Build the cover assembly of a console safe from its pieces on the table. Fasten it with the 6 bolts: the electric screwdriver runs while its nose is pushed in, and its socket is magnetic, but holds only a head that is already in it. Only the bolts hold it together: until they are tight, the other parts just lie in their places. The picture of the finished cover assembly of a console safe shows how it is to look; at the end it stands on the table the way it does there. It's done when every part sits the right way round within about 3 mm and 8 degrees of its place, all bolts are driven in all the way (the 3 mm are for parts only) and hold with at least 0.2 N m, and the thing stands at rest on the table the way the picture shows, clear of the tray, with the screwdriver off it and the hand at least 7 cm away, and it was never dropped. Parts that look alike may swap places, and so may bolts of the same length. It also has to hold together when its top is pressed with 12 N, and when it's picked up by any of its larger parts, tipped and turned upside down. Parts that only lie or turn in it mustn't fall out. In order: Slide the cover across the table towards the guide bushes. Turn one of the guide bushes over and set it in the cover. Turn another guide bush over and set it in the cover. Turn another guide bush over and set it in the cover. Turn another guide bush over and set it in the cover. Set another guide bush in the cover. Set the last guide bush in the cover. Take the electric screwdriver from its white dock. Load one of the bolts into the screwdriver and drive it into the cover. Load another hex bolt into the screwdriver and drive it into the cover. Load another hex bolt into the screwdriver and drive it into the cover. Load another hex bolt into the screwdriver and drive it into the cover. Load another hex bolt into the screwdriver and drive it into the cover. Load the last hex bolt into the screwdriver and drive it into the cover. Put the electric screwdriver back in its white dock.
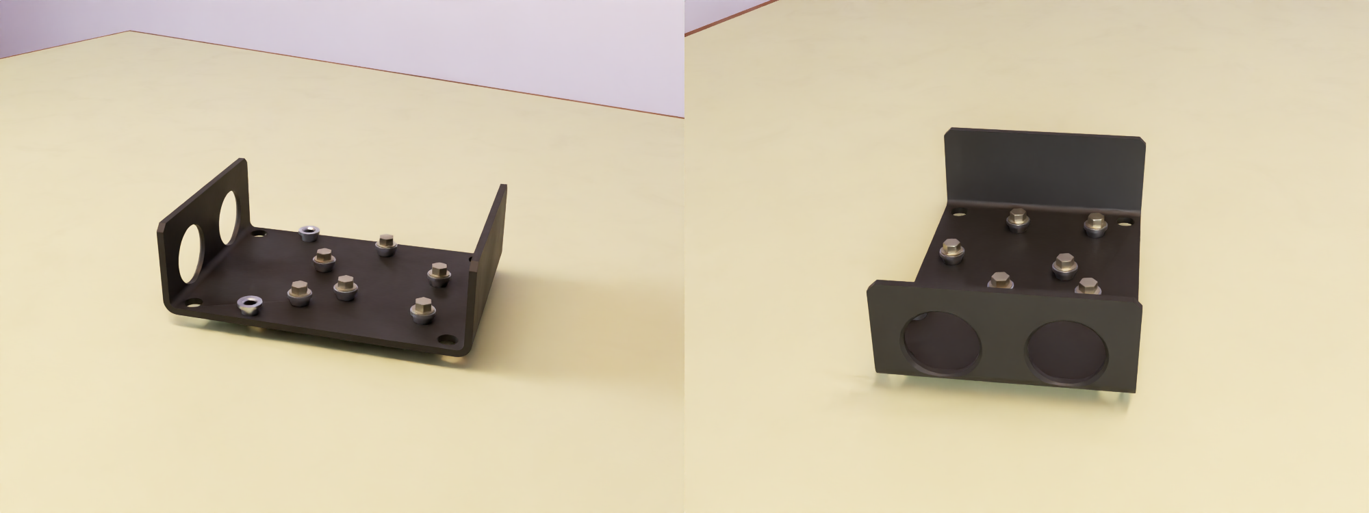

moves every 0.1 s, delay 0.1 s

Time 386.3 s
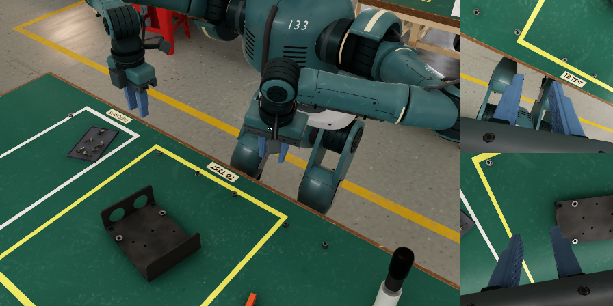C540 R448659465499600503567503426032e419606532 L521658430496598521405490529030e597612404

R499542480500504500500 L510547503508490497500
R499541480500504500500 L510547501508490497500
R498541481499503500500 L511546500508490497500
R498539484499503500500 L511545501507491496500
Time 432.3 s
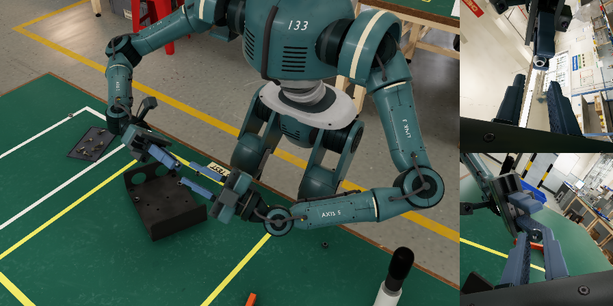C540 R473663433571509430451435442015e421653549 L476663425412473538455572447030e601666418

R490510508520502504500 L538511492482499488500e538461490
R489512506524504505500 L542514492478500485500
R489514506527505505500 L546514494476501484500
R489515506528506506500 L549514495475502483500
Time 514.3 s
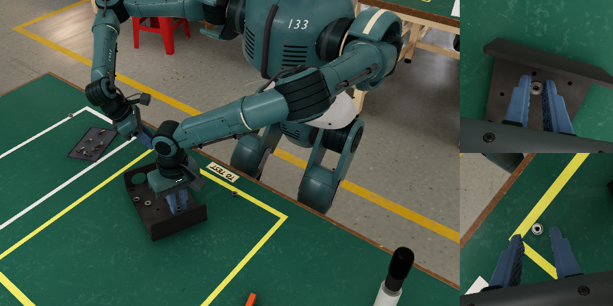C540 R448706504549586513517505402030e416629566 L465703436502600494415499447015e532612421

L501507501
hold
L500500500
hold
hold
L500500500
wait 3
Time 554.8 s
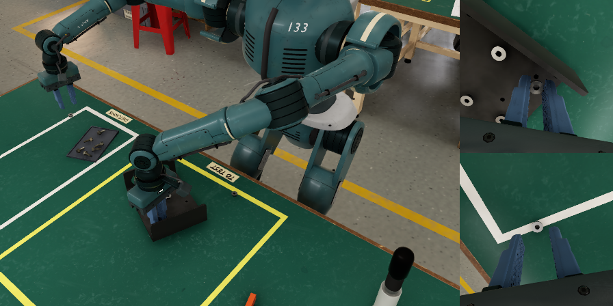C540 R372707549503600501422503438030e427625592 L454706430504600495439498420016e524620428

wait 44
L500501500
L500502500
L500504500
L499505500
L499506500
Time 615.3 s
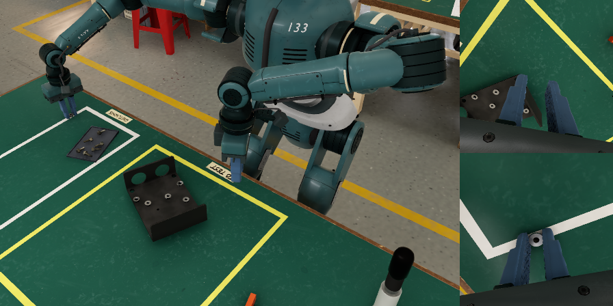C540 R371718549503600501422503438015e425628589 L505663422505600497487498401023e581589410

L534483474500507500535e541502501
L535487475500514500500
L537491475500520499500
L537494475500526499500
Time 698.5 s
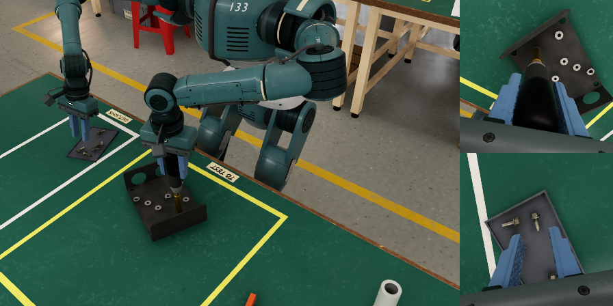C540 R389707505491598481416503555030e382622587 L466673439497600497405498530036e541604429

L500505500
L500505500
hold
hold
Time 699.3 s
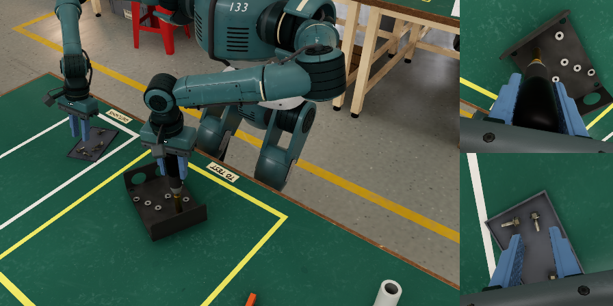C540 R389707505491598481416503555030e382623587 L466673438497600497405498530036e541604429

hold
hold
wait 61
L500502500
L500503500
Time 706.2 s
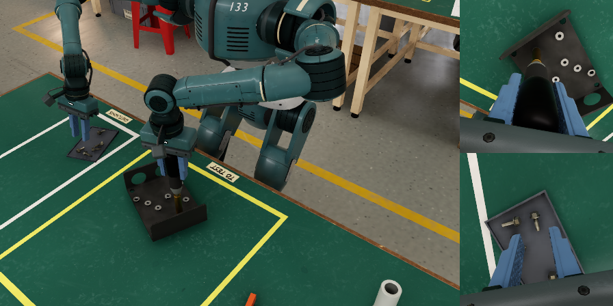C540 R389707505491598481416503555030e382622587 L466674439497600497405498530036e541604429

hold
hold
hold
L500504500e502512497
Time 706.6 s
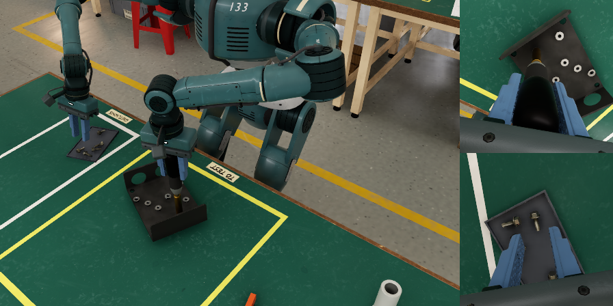C540 R389707505491598481416503555030e382622587 L466674438497600497405498530036e540604429

R500501500500500500480
R499503499 L500504500
R499506499 L500505500
R499509498
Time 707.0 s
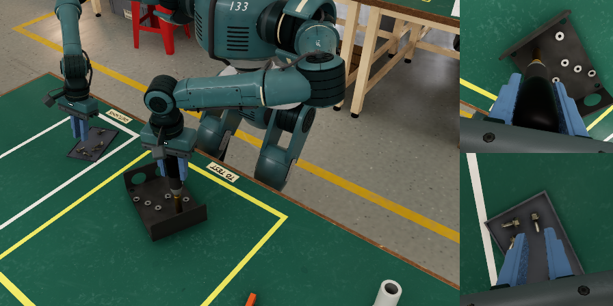C540 R388708505491598481416503555011e382623586 L466675439497600497405498530036e541607428

R498512497
R498514497 L500504500
R498514497 L500505500
R498511497500501500500 L500505500
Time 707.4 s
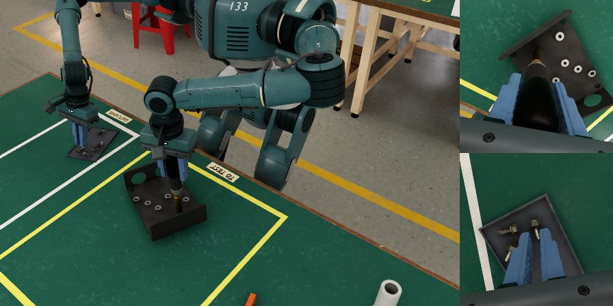C540 R388714504491598481416503555010e382625583 L466675439497600497405498530036e541607428

R499508498 L500505500
R499507499
R499506499 L500505500
R499503499
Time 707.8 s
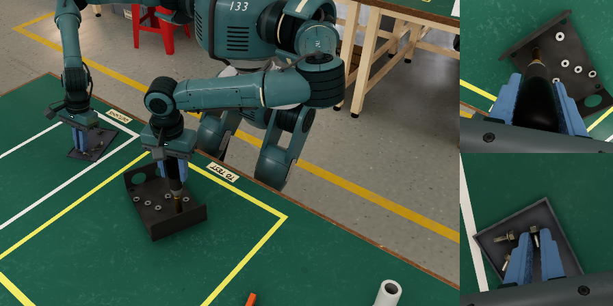C540 R387717504491598481417503555010e382626582 L466675439497600497405498530036e541608428

R499502499 L500505500
L500505500
R499502499500500500490 L500505500
L500505500
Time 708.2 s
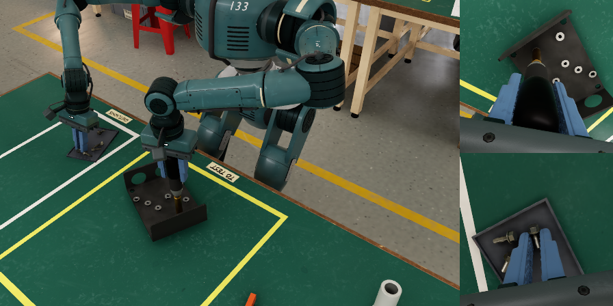C540 R387717504491598481417503555010e382626582 L466676439497600496405498530036e541608428

L500506500
R499502500
hold
hold
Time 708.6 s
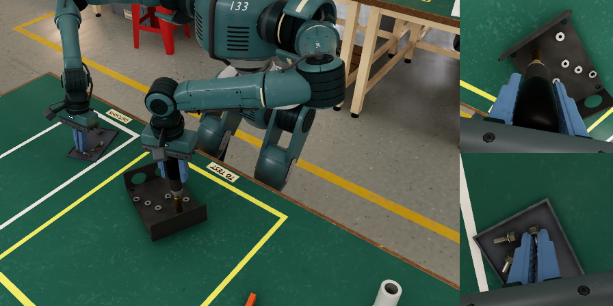C540 R387717503491598481417503555005e382626582 L466676439497600496405498530036e541608428

hold
hold
hold
hold
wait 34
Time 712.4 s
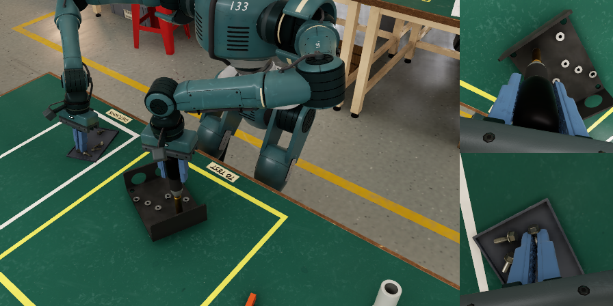C540 R387717503491598481417503555005e382626582 L466676439497600496405498530036e541608428

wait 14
R499499500 L500504500
R500495500 L500502500
R501487500 L500496500
R502481500499499499500 L499489500
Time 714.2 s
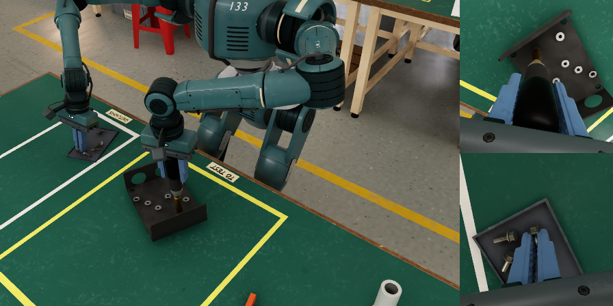C540 R387715503491598481417503555005e382625583 L466675439497600497405498530036e541607428

R504479497496495498500 L500480501
R506479494493492496500 L500469501
R511483491490488494500 L498465502
R515488488487484492500 L496465504
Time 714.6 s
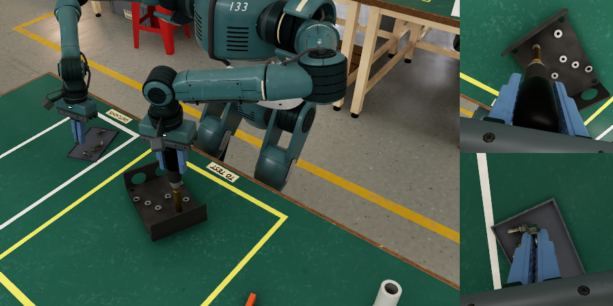C540 R390706501497596473413510547005e383623589 L466666439497600497405498530036e541603429

R517490486483481491500 L490468509e492483506
R519491486481480491500 L484472515
R520491485480481492500 L476478523500500500500
R521490485479481493500 L470483530
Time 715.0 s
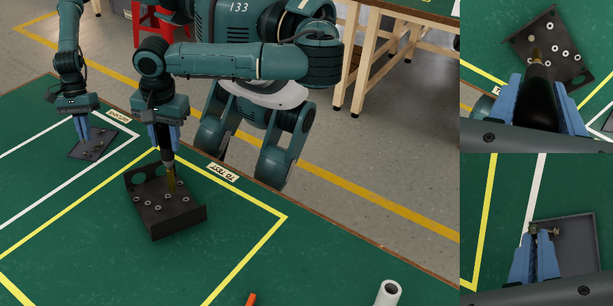C540 R399701495520586452406530516005e384625595 L461653444497600497405498530036e534597432

R522490485477482494500 L467486533
R521490486476483495500 L468487534e465489516
R520491486476484495500 L468487534
R520490487475485496500 L467487534
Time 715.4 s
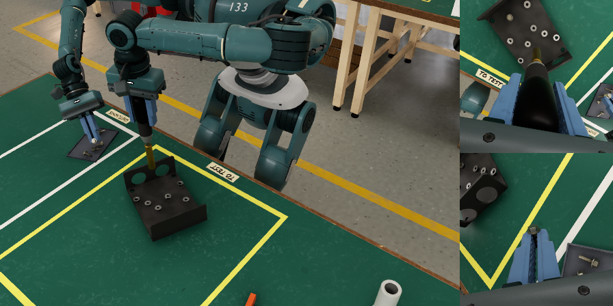C540 R410695488542563435410538479005e385631597 L447647458497600497405498530036e519593439

R520489487474486497500 L466487535
R519489487473487497500 L467487536
R519489487472489497500 L468487533
R519489487472491498500 L470488529
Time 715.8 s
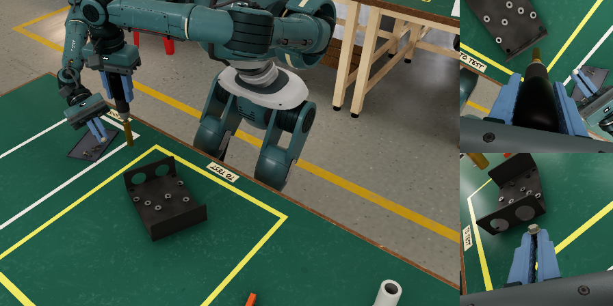C540 R419688483559533426419529449005e388643596 L432641474497600497405498530036e503591450

R517491489474493498500 L476490524
R514492491478494498500 L483494519
R510494494484496499500 L490497511
R507496496489498499500 L495500505
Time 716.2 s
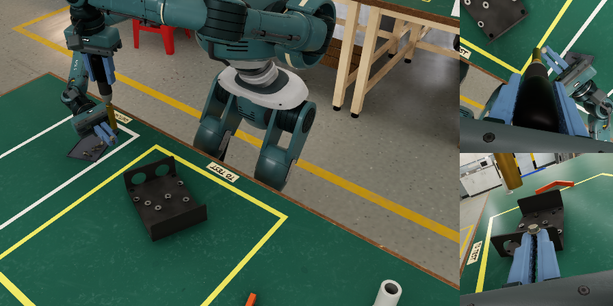C540 R426683479567504426426510434005e392655593 L422638483497600497405498530036e495590458

R504498498e501504495 Le500497502
R502499499498499500500 L500502500
hold
L500501500
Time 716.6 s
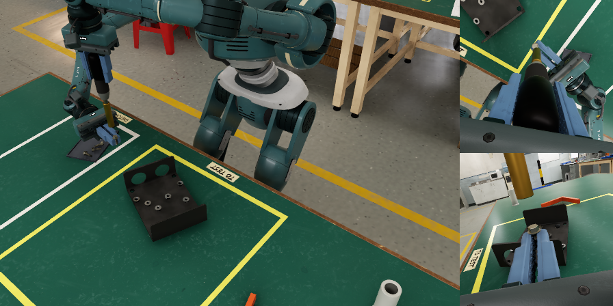C540 R427682479568498427427505432005e392657591 L422639484497600497405498530036e494590459

hold
hold
L501499500
hold
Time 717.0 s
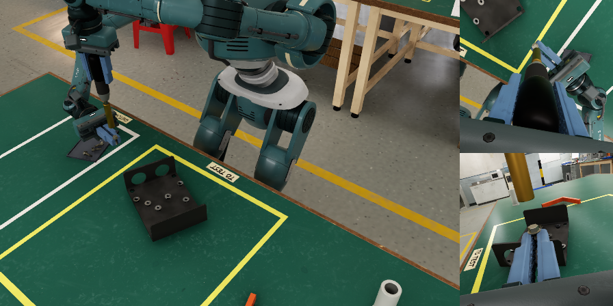C540 R427682479568498427427505432005e392657591 L422639484497600497405498530036e494590459

hold
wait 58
L500501500
L500503500
L501506500
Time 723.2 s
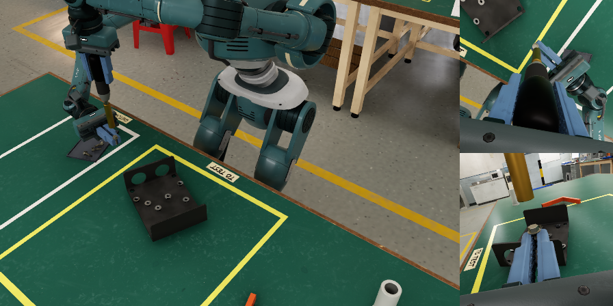C540 R427682479568498427427505432005e392657591 L422640484497600497405498530036e494590458

L502508499
L501510499
L501510499
L500508500
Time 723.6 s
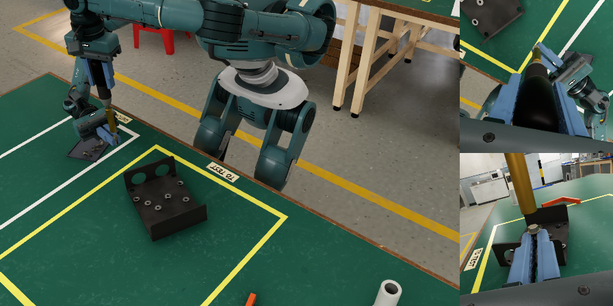C540 R427682479568498427427505432005e392657591 L422644483497600497405498530036e495592457

L500505500
L500504500
L500505500
L501505500
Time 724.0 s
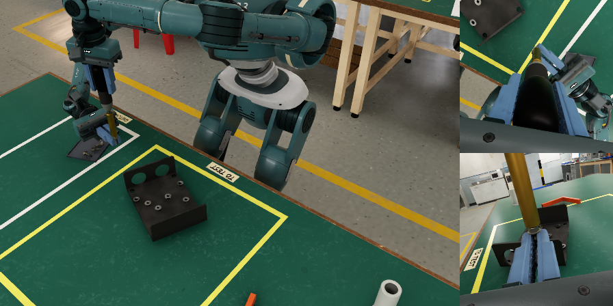C540 R427682479568498427427505432005e392657591 L422647483497600497405498530036e494593456

R500498500500500500500 L501506500
L501506500
L500506500
hold
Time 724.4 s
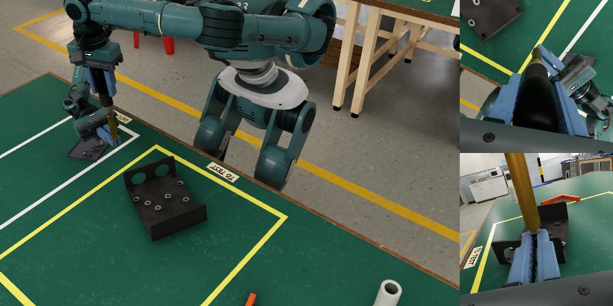C540 R427683479568500427427505432005e392656592 L422648483497600497405498530036e495594456

hold
hold
hold
L500501501
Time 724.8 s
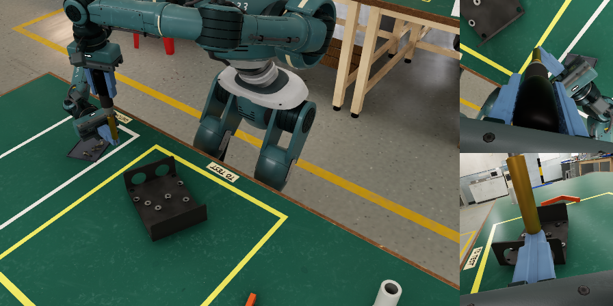C540 R427682479568499427427505432000e392656592 L422649483497600497405498530036e494594456

L500500500
L500499500
L500499500
L500499501
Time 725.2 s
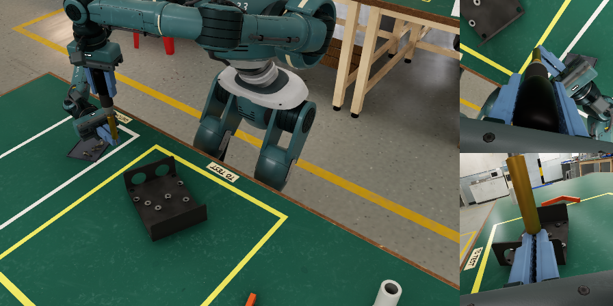C540 R427682479568499427427505432004e392656592 L422648483497600497405498530036e494594456

hold
R500500500
hold
hold
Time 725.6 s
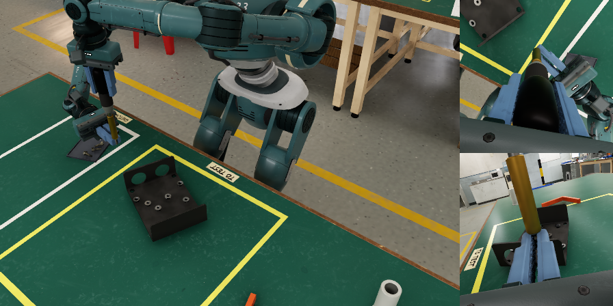C540 R427682479568499427427505432005e392656591 L422648483497600496405498530036e494594456

L500500500
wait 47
R500500500500500500519
hold
hold
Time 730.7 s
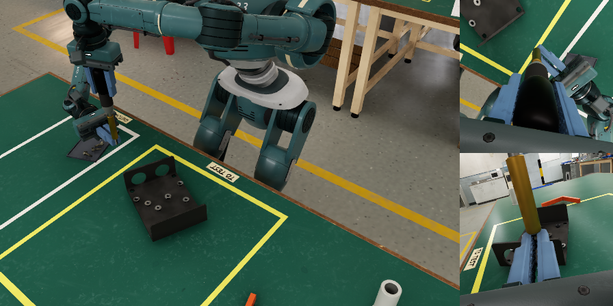C540 R427682479568499427427505432012e392656591 L422648483497600497405498530036e494594456

hold
hold
L500496500
L500493500
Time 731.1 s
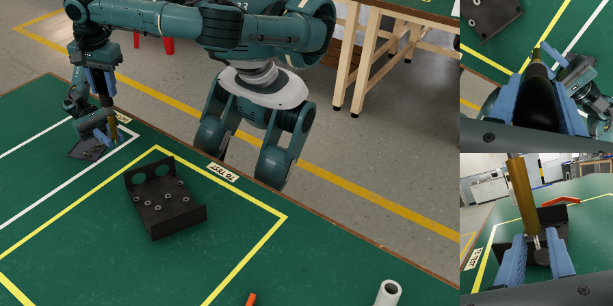C540 R427682479568499427427505432024e392656591 L422648483497600497405498530036e494594456

L501489499
L503485497
R500499501501500500500 L507484490
R500497502502501500506 L511487483
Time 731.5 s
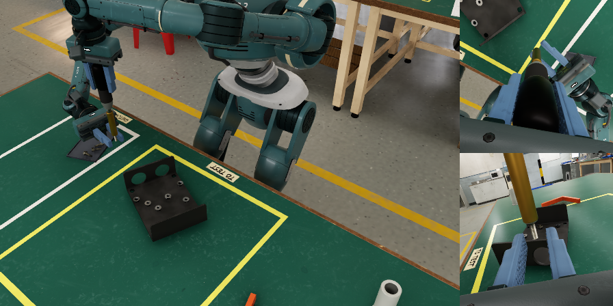C540 R427682479568499427427505432024e392656591 L423644483497600497405498530036e495592456

R498497505507502501500 L517494474
R496498510512503502500 L521501467
R493501515518504502500 L524505462
R491505521523506502500 L525506459e530502477
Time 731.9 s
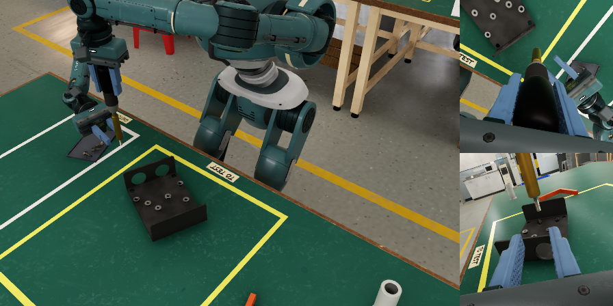C540 R426682481565510425424513436030e390648597 L431642470497600497405498530036e506592446

R489507524526508503500 L525506458
R487508526527510503500 L525505457
R487509527526511503500 L525505458
R488509527526512503500 L524505460
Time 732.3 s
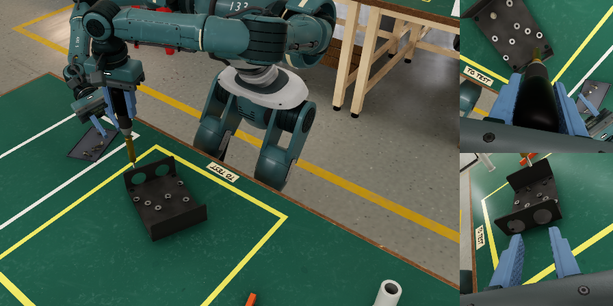C540 R420687491554542427416531455030e389632605 L442645451497600497405498530036e519594438

R488508526525513504500 L523507464
R487507526524514504500 L521510467
R487507527524516505500 L517515474e518507492
R486508528524518506500 L512519481
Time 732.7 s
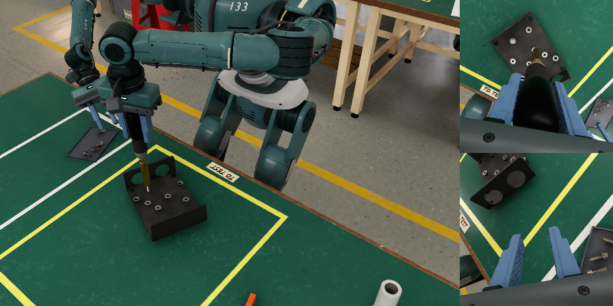C540 R414692502537570439408537486030e391626611 L452649436497600497405498530036e529598433

R485508529523519507500 L507522489
R484507530521519508500 L502526495
R485508529520519509500 L500525499
R486508527519520509500 L500521500
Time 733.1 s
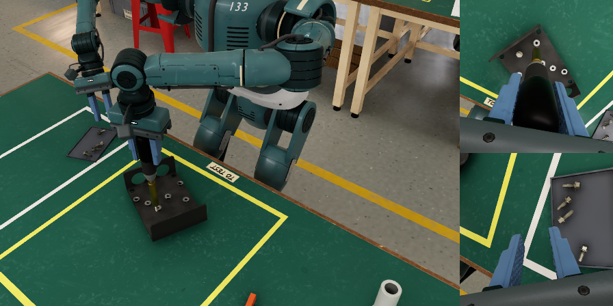C540 R407696515513590458406524523030e392624614 L454660432497600497405498531036e530603431

R488509524516518508500 L500515500
R490511519512514507500 L501509500
R493514514509509505500 L501504501
R497515508505505503500 L500502501
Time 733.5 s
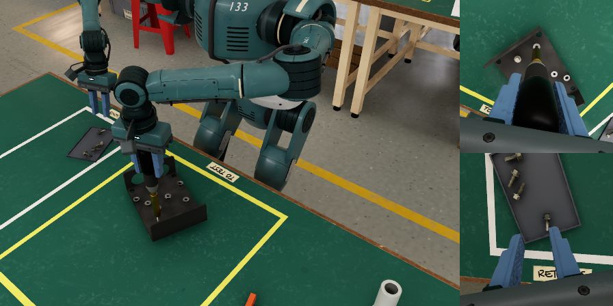C540 R400701525494597477413506548030e391625611 L454666432497600497405498530036e530605430

R499514503502503501500 L500501501
R500510501
R501506500
hold
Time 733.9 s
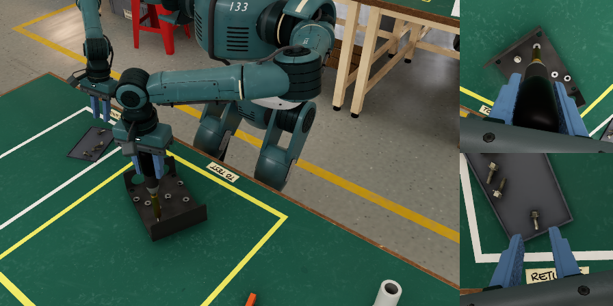C540 R399707527492598481414503552030e390627610 L454667432497600497405498530036e530605430

hold
hold
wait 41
L500500500
L500501500
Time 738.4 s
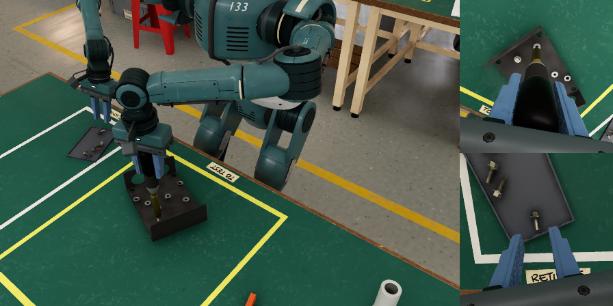C540 R400707527492598480414503552030e390627610 L454667432497600497405498530036e530605430

L500502500
L500503500
L500504501
L500504501
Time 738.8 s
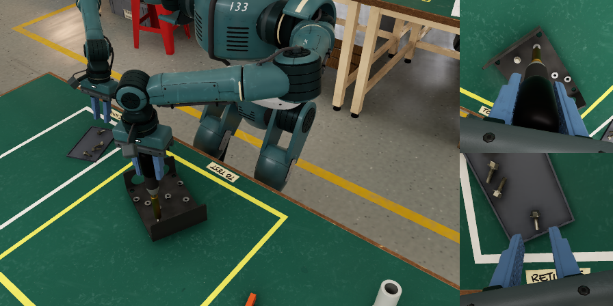C540 R400707527492598480414503552030e390627610 L454668432497600497405498530036e530606430

L500503500
L500503500
L500503500
L499504500
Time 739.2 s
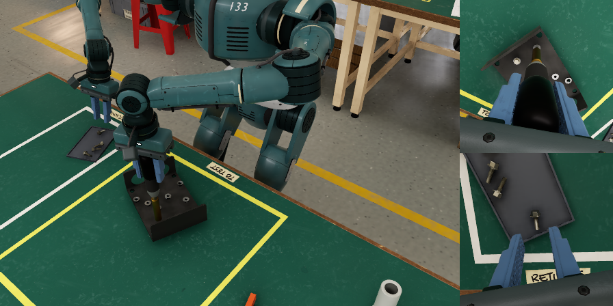C540 R400707527492598480414503552030e390627610 L454670432497600497405498530036e530607430

L499504499
L499504500
L500504500
L500504500
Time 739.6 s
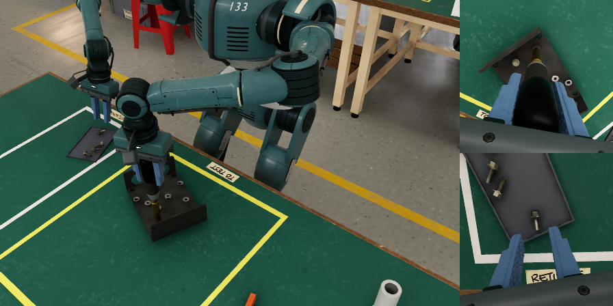C540 R400707527492598480414503552030e390627610 L454672432497600497405498530036e530608430

L500503500
L500504500
L501505500
L501505500
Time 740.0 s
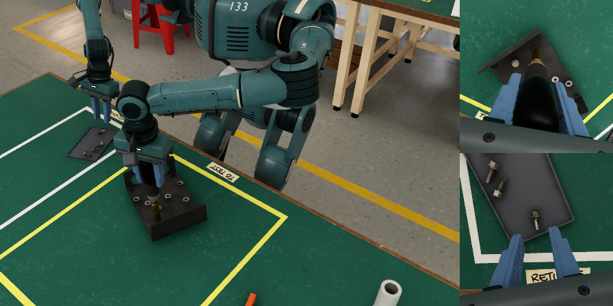C540 R400707527492598480414503552030e390627610 L454673432497600497405498530036e529609430

L501505500
hold
hold
hold
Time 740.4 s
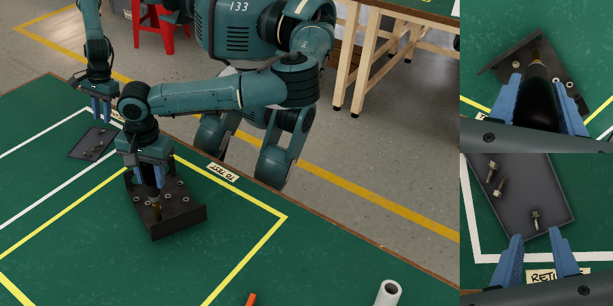C540 R400707527492598480414503552030e390627610 L454674432497600496405498530036e530609430

hold
hold
hold
hold
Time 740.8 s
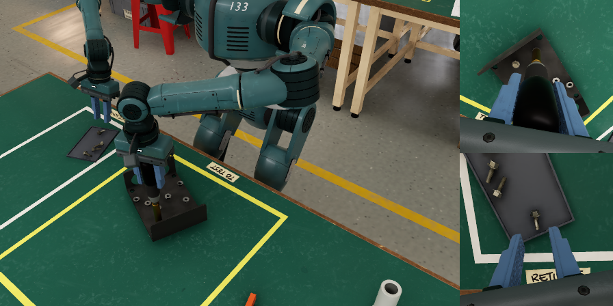C540 R400707527492598480414503552030e390627610 L454674432497600496405498530036e530609430

hold
hold
hold
hold
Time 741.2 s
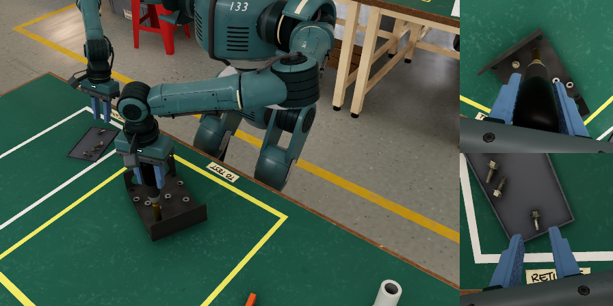C540 R400707527492598480414503552030e390627610 L454674432497600496405498530036e530609430

hold
hold
hold
hold
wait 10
